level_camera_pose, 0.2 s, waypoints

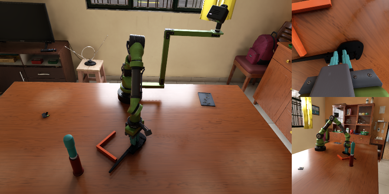R -21 762 620, 0 100 0, 55 0 84, 15. Camera 797, 3 61 79, 100 -5 0
R495691405500600500555500584015

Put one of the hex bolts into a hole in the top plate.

R495689405
